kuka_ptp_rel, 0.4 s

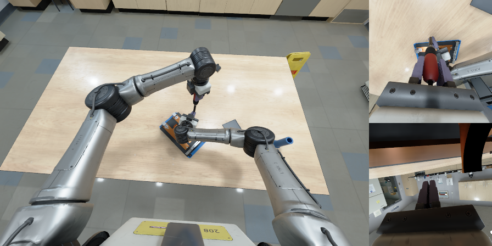R joints 54 12 -99 91 -6 -98 -69, 528 -30 69, 83 -32 -46, 36 93 0, 2. L joints 76 8 -76 81 74 -100 12, 543 -36 256, 0 1 -100, -84 -54 0, 29. Torso joints 371. Base. Camera 216 3 734, 36 2 -93, 5 -100 0

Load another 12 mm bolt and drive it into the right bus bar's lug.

R: PTP_REL {A1 -0.01, A2 -0.07, A3 0.01, A4 -0.14, A5 0.00, A6 0.07, A7 0.01}
R: GRIP(0.0)
L: PTP_REL {A1 -0.56, A2 -0.01, A3 0.78, A4 0.12, A5 -0.75, A6 -0.47, A7 13.79}
L: GRIP(0.0)
